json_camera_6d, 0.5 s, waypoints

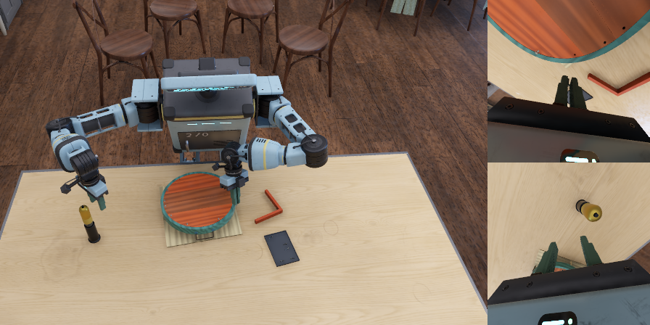R -524 144 1588, -3 69 72, -77 -47 43, 44. L -31 152 1761, 6 91 41, 72 -33 61, 6. Base. Camera 1495, 3 -70 -71
{"right": {"position": [-0.524, 0.144, 1.588], "rotation": [-0.639, 0.541, -0.546, -0.768, -0.475, 0.429], "gripper": 0.044}, "left": {"position": [-0.031, 0.152, 1.761], "rotation": [-0.692, -0.257, 0.674, 0.719, -0.328, 0.613], "gripper": 0.006}, "base": [0.000, 0.000, 0.000]}

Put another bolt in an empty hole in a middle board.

{"right": {"position": [-0.524, 0.144, 1.588], "rotation": [-0.639, 0.542, -0.546, -0.768, -0.474, 0.430], "gripper": 0.044}, "left": {"position": [-0.056, 0.147, 1.783], "rotation": [-0.528, -0.239, 0.815, 0.820, -0.393, 0.416], "gripper": 0.000}, "base": [0.000, 0.000, 0.000]}
